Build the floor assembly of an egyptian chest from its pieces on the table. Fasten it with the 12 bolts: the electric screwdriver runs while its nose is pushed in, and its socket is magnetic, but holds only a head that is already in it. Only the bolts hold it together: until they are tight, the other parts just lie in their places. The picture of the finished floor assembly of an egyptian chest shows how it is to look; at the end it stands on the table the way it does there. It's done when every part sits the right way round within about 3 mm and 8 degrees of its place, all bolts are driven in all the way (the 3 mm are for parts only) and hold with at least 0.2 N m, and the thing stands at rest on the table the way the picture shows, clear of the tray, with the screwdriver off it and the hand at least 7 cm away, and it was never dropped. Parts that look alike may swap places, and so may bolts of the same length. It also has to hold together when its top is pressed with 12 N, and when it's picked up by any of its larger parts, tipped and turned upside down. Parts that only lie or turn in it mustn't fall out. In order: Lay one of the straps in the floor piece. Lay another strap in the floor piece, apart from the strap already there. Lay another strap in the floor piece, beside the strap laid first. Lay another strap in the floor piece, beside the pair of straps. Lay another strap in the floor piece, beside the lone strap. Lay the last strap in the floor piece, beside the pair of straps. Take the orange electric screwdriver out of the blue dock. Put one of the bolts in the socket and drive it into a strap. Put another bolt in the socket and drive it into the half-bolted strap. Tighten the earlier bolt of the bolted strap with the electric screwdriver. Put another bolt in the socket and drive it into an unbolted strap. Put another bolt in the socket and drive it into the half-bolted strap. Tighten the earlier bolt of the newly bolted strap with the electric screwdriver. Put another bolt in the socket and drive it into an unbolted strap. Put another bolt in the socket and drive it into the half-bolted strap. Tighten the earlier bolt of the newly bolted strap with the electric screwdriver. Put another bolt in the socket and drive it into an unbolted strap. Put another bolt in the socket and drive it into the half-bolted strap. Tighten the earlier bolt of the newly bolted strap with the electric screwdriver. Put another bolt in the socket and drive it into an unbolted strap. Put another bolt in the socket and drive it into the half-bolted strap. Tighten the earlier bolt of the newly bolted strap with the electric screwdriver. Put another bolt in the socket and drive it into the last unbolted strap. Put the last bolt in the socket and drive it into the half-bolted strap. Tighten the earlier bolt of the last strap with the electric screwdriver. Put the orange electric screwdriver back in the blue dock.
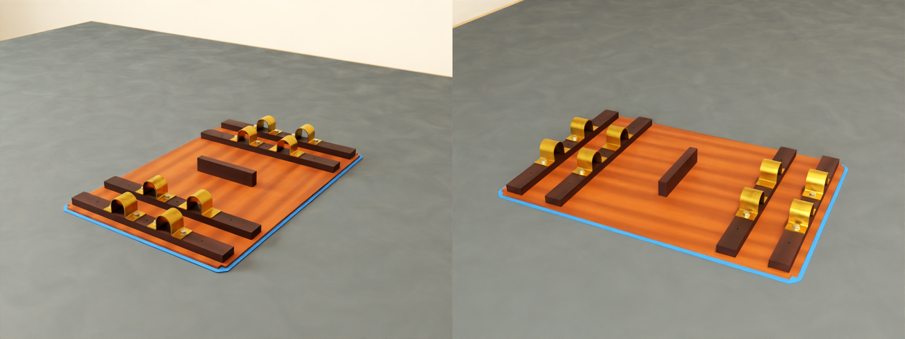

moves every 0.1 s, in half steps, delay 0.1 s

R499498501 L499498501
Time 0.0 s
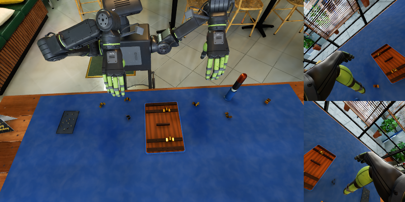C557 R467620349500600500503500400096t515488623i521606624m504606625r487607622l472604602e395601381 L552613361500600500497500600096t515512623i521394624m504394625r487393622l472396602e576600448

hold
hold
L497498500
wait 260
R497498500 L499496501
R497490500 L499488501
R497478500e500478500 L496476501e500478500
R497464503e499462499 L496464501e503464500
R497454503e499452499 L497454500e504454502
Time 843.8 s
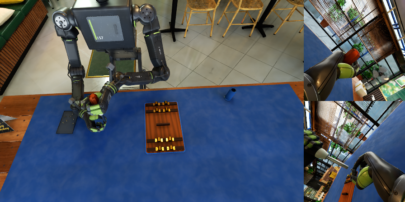C557 R439675328600493495495501400000t518540607i519552608m506545564r490543557l478542552e372684428 L426627323412489453452508587000t535436602i520462568m506464568r491468564l478470562e510670407

hold
hold
hold
Ll500489485
hold
hold
Lr498489489
hold
Li501490490
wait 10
Li501491489
Lr499489489
Ll499490485
hold
hold
hold
hold
hold
hold
hold
L501498501
L501500501500500500500
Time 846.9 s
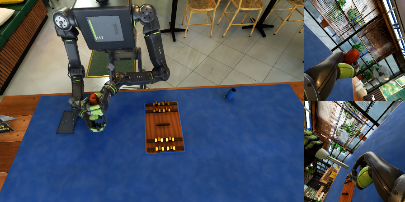C557 R439675328600493495495501400000t518540607i519552608m506545564r490543557l478542552e372684428 L426627323412489453452508587000t535436602i520463568m506464568r491468564l478470562e510670407

L503502500
L504502502501500501500
R501496501 L504502502
L503502500
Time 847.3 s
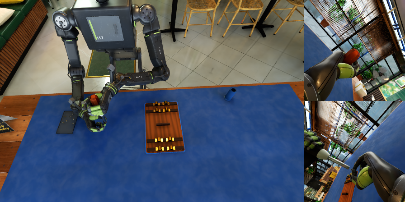C557 R439675328600493495495501400000t518540607i519552608m506545564r490543557l478542552e372684428 L427628322413488453452507587000t535436602i520463568m506464568r491468564l478470562e510671408

L503502500500500500500
R500498503 L501502501i501490490
Le504496499
hold
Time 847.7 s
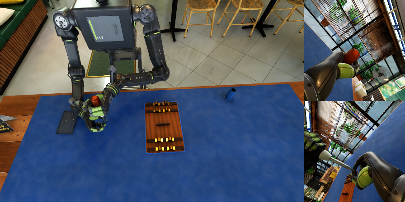C557 R439675328600493495495501400000t518540607i519552608m506545564r490543557l478542552e372684428 L427629322413488453452507587000t535436602i520463568m506464568r491468564l478470562e509672408

hold
L500498503
hold
hold
hold
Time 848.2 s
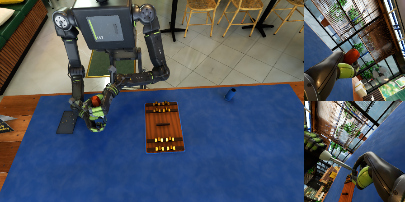C557 R439675328600493495495501400000t518540607i519552608m506545564r490543557l478542552e372684428 L427630322413488453452507587000t535436602i520462568m506464568r491468564l479470562e510672409

Ll500489484
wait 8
L500498503
L500500503m499490490
L500500503501502499500
hold
L500498503499504499500l499490485
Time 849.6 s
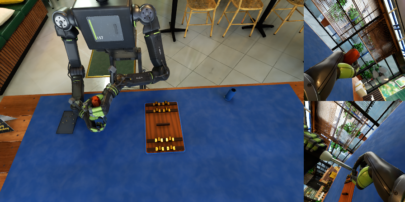C557 R439675328600493495495501400000t518540607i519552608m506545564r490543557l478542552e372684428 L427630322412488453453506588000t535436602i520462568m505464568r491468564l479470562e510671409

L500498503499506499500
L500498503500506500500
L501498504500506500500
L500498506
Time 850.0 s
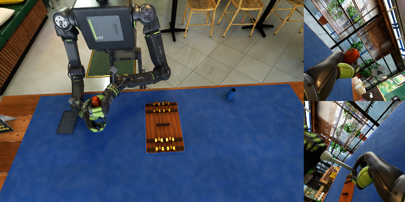C557 R439675328600493495495501400000t518540607i519552608m506545564r490543557l478542552e372684428 L427630323411487457456507590000t535436602i520462568m505464568r491468564l478470562e512671408

L500496506
L498496504500498497500
L499496501500496497500m500490490
L499496501501494499500l500489485
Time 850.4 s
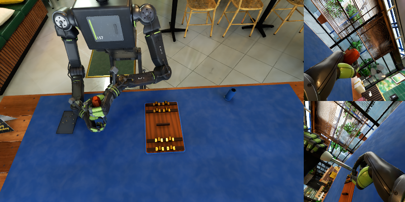C557 R439675328600493495495501400000t518540607i519552608m506545564r490543557l478542552e372684428 L427630323411488457456507589000t535436602i520462568m505464568r491468564l478470562e512671409

L500496500501492499500
L500496497501492499500
Rt500504497 L502498496501492499500
L501498499501492499500
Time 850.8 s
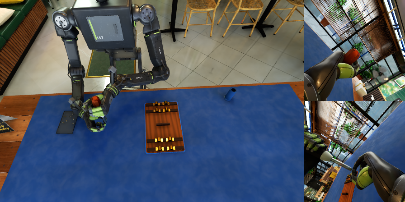C557 R439675328600493495495501400000t519540607i519552608m506545564r490543557l478542552e372684428 L427630322413488453452507587000t535436602i520462568m505464568r491468564l478470562e509672409

L501498499500492500500
L503496500500494500500e494502500
hold
L501496504
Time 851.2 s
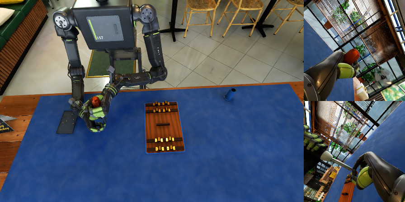C557 R439675328600493495495501400000t518539606i519552608m506545564r490543557l478542552e372684428 L427631321415488448447506585000t535436602i520462568m505464568r491468564l479470562e507673410

L500498506499504499500
L497498506499506499500
L497498506500506497500
L497496506499508499500m500490490
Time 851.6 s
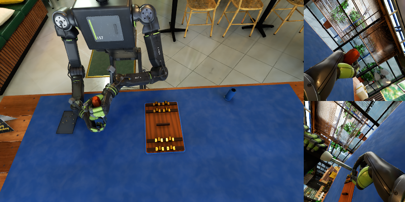C557 R439675328600493495495501400000t518539606i519552608m506545564r490543557l478542552e372684428 L427630322415487450449506586000t535436602i520462568m505464568r491468564l479470562e507673410

Rt501505497 L498496504500510500500
Ri500497498 L500498506500514500500
L498496507499516499500
L500496506
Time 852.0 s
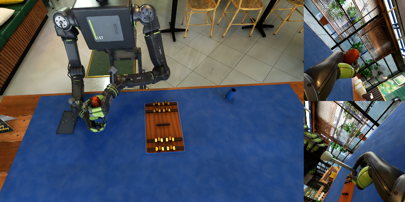C557 R439675328600493495495501400000t518539606i519552608m506545564r490543557l478542552e372684428 L427631323411487457456507589000t535436602i520462568m505464568r491468564l479470562e511671409

L501496501500498500500
L504498499501486499500l499490485e480510505
L504498496501480499500
L503498494501478499500i501491489e463516508
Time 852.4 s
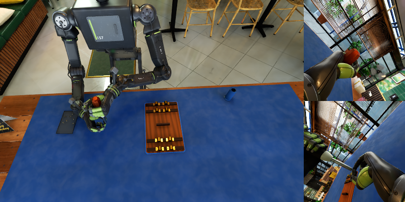C557 R439675328600493495495501400000t518539606i519552608m506545564r490543557l478542552e372684428 L427631323412488454453507588000t535436602i520462568m505464568r491468564l478470562e509672410

L502498496501482499500
L500498500501494499500
L498496504499506499500
L498496507499512499500
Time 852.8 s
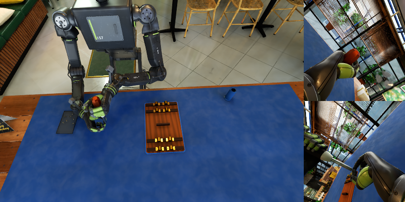C557 R439675328600493495495501400000t518540606i519552608m506545564r490543557l478542552e372684428 L428631321417488446445506584000t535436602i520463568m505464568r491468564l478470562e505674410

L498494507499512499500
L500492506500508500500
L500490503
L500484503
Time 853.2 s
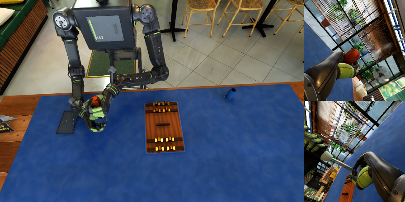C557 R439675328600493495495501400000t518540606i519552608m506545564r490543557l478542552e372684428 L427630322413487453452506587000t535436602i520463568m505464568r491468564l478470562e509672409

L500482503
Rt500504498i501496498 L501484501500500497500e510488488
L501488501
hold
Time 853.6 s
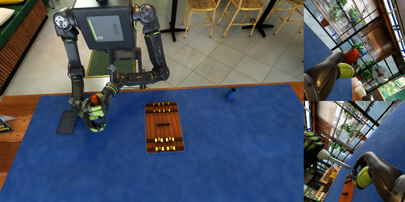C557 R439675328600493495495501400000t519540606i519551607m506545564r490543557l478542552e372684428 L427628322413487453452507587000t535436602i520463568m505464568r491468564l478470562e510671408

hold
Li501490490l500489485
hold
hold
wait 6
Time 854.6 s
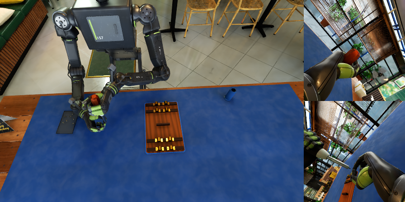C557 R439675328600493495495501400000t519540606i520550607m506545564r490543557l478542552e372684428 L427627322413488453452507587000t535436602i520462568m505464568r491468564l479470562e510671407

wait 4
Li502491490
hold
hold
hold
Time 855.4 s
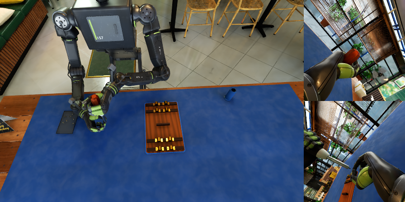C557 R439675328600493495495501400000t519540606i520550607m506545564r490543557l478542552e372684428 L427627322413488453452507587000t535436602i520463568m505464568r491468564l478470562e510671407

hold
Ll499490485
hold
hold
Li501490490
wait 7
Li501491489
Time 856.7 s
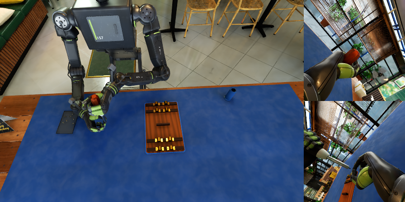C557 R439675328600493495495501400000t519540606i520550607m506545564r490543557l478542552e372684428 L427627322413488453452507587000t535436602i520462568m505464568r491468564l478470562e510671407

hold
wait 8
Ll500489485
Li500490490
hold
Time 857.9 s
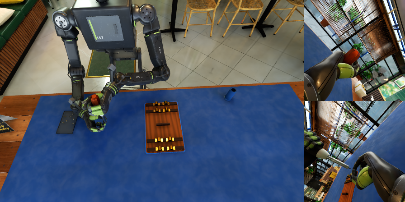C557 R439675328600493495495501400000t519540606i520550607m506545564r490543557l478542552e372684428 L427627322413488453452507587000t535436602i519462568m505464568r491468564l479470562e510671407

hold
hold
hold
Li501490490
hold
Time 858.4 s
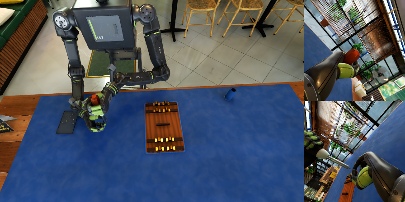C557 R439675328600493495495501400000t519540606i520550607m506545564r490543557l478542552e372684428 L427627322413488453452507587000t535436602i519462568m505464568r491468564l479470562e510671407

hold
Li502491490
hold
hold
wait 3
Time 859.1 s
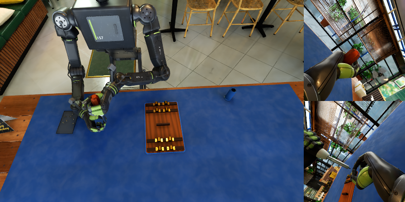C557 R439675328600493495495501400000t519540606i520550607m506545564r490543557l478542552e372684428 L427627322413488453452507587000t535436602i520462568m505464568r491468564l479470562e510671407

hold
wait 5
Li501491489l499490485
hold
hold
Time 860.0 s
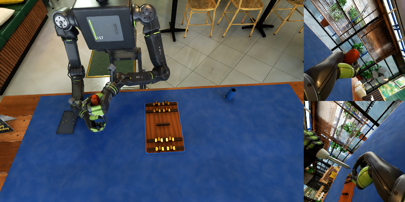C557 R439675328600493495495501400000t519540606i520550607m506545564r490543557l478542552e372684428 L427627322413488453452507587000t535436602i520463568m505464568r491468564l478470562e510671407

hold
hold
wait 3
R500498503
R497498503t499502499i500499499m500499502r500499501l501499501e489496497 L506492500
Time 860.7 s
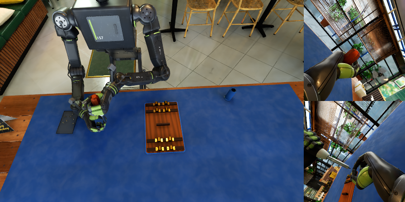C557 R439675328600493495495501400000t519540606i520550607m506545564r490543557l478542552e372684428 L427627322413488453452507587000t535436602i520463568m505464568r491468564l478470562e510671407

R491498503t499499499i499503500m500499506r500498503l501497503 L516488499501498499500
R484500504499498501500t499495500i499508501m500501507r500498507l501498507 L537490492500496497500
R479500504498498504500i499508501m500500508 L558496486500494494500e545486501
R477498502500496511500t500496501l500500504 L580506479500492494500e556486510
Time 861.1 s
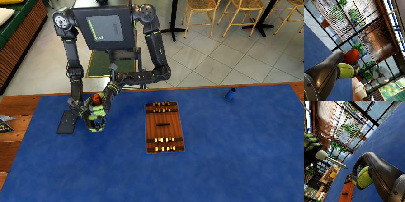C557 R437675329600494496496500400000t518539605i519554607m506544569r490541560l479539555e370684428 L431626321413488452451507587000t535436602i520463568m505464568r491468564l478470562e513670407

R480494502500494520500r500500502l500500502e447482482 L593516475502490496500i500490490e560488520
R482492501499492525500r500500502 L595526476502490496500e557490525
R483492500499490531500 L593530475500490494500
R486490500499490534500 L591536477500490494500e542496532
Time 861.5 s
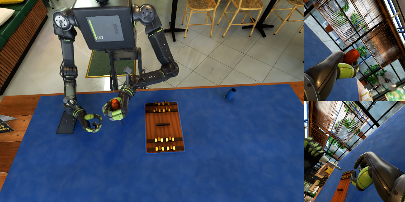C557 R432676329600510501501500400001t518535606i519559608m506544574r490540565l479539560e357679423 L453631315417491445444508583000t535436602i519462568m505464568r491468564l478470562e527667413

R486490500499490534500 L590538478500490494500
R486490500498490532500 L588542477500488494500i501490490e526502530
R487492501499492528500 L584548478502490496500
R491494503499494523500 L575550481502490496500
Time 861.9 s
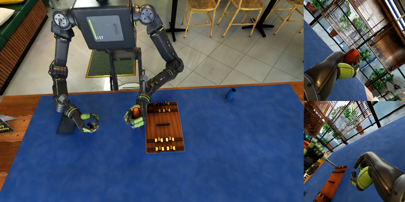C557 R430675329595531507507500400001t518535606i519559608m506544574r490540566l479539560e349673418 L470639310421493439439510579000t535436602i519462568m505464568r491468564l478470562e532668419

R494496503500496514500 L570550483502492496500i502491490
R496496501 L550548489500494497500
R499498501500498503500 L531542492500496497500
L513530499l500489484
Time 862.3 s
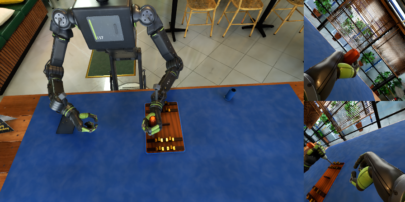C557 R428675329590542510510501401001t518535606i519559608m506544574r490540566l479539560e347669415 L485651305424495435435511575000t535436602i520462568m505464568r491468564l478470562e531671424

R499496501 L504516502501498499500
L497506503r499488489
L499500501
hold
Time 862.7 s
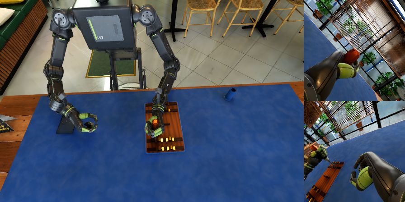C557 R428675329590543510511501401001t518535606i519559608m506544574r490540566l479539560e346669414 L487656305425496434434511575000t535436602i520462568m505464568r491468564l479470562e528674426

hold
Lm500491489
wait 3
Lm500490490
Ll499489485
hold
Li501490489
hold
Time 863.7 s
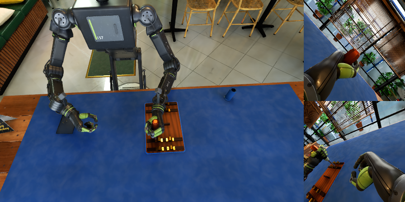C557 R428675329590543510511501401001t518535606i519559608m506544574r490540566l479539560e346669414 L487656305425496434434511574000t535436602i520463568m506464568r491468564l478470562e528674426

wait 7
Lm499490491
hold
hold
hold
hold
Li500490490r498489489
hold
hold
hold
Lm500490490
Li501491490
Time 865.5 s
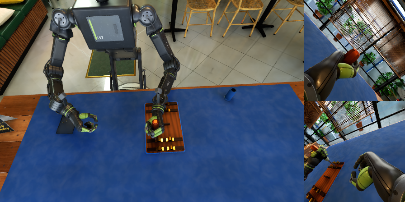C557 R428675329590543510511501401001t518535606i519559608m506544574r490540566l479539560e346669414 L487656305425496434434511574000t535436602i519462568m505464568r491468564l478470562e528674426

hold
Li502491489
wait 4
Lm500490490
hold
Li501490490
hold
Lr499488489
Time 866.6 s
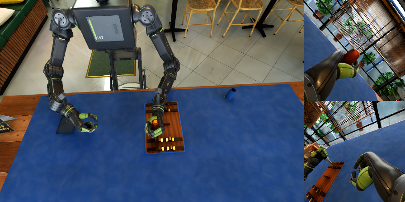C557 R428675329590543510511501401001t518535606i519559608m506544574r490540566l479539560e346669414 L487656305425496434434511574000t535436602i520462568m505464568r491468564l478470562e528674426

hold
hold
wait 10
L500500503
L500502503
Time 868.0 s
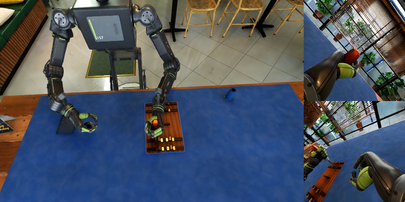C557 R428675329590543510511501401001t518535606i519559608m506544574r490540566l479539560e346669414 L487656305425496434434511574000t535436602i520462568m505464568r491468564l478470562e528674426

L501506501
L501508501
L500508503
L500508503
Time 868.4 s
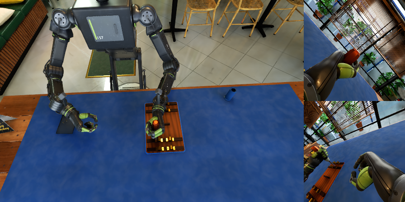C557 R428675329590543510511501401001t518535606i519559608m506544574r490540566l479539560e346669414 L487658305425496434434511574000t535436602i520462568m505464568r491468564l478470562e526675427

L501506501
L500504500
L500500500
L500498503
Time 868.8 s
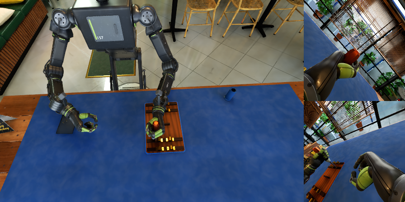C557 R428675329590543510511501401001t518535606i519559608m506544574r490540566l479539560e346669414 L488660305425496434434511574000t535436602i520462568m505464568r491468564l478470562e525676427

hold
L498498504
L498498504
L497498503
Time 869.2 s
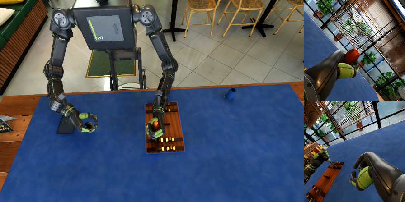C557 R428675329590543510511501401001t518535606i519559608m506544574r490540566l479539560e346669414 L488660305425496434434511574000t535436602i520462568m505464568r491468564l478470562e525676427

L496498501
hold
L497496500
L499498499
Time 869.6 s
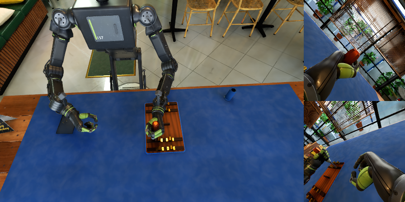C557 R428675328590543510511501401001t518535606i519559608m506544574r490540566l479539560e346669414 L487661305425496434434511574000t535436602i520462568m505464568r491468564l478470562e525676427

hold
hold
L501496501
L503496503
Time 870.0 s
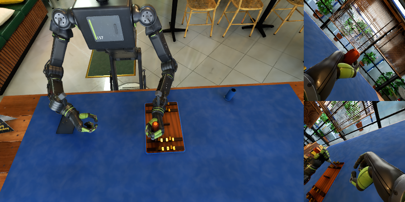C557 R428675329590543510511501401001t518535606i519559608m506544574r490540566l479539560e346669414 L487661304425496434434511574000t535436602i520462568m505464568r491468564l478470562e524676427

hold
L501496504
hold
hold
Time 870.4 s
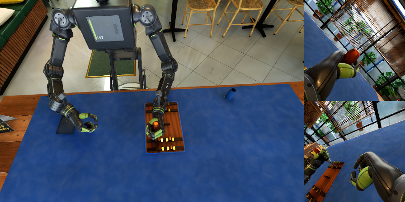C557 R428675329590543510511501401001t518535606i519559608m506544574r490540566l479539560e346669414 L488661305425496434434511574000t535436602i520462568m505464568r491468564l478470562e525676427

hold
L500498503
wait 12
Lr498489489
Li501491489
hold
hold
hold
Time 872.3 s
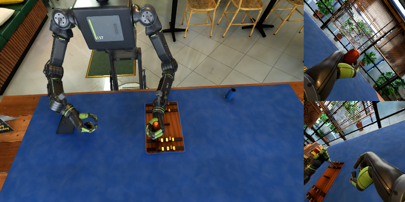C557 R428675329590543510511501401001t518535606i519559608m506544574r490540566l479539560e346669414 L488661305425496434434511574000t535436602i520463568m505464568r490468564l478470562e525676427

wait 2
L500498500
hold
L501498501r499489489
Ll500489486
hold
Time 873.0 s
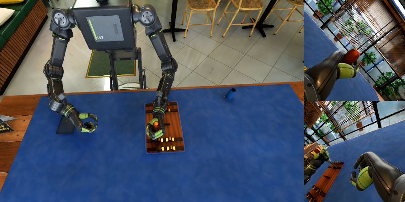C557 R428675329590543510511501401001t518535606i519559608m506544574r490540566l479539560e346669414 L488661304425496434434511574000t535436602i520463568m505464568r491468564l478470562e524676427

L501498504
L500498506
hold
L497498503i501490490
